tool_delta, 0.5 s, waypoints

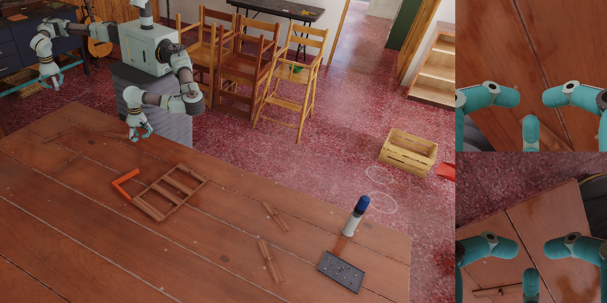R -867 857 1478, 0 100 0, 99 0 16, 30, tips 0 -23 133, 20 11 133, -20 11 132. L -363 934 1188, 1 100 0, -33 0 -94, 27, tips 0 21 133, 18 -11 133, -18 -11 133. Base. Camera 997, 5 64 77, 100 -8 0

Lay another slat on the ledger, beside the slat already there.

R500500500500500500499t500500500i500500500m499500500 L379470498499499581503t500501500i502499499m498499499 B500500500
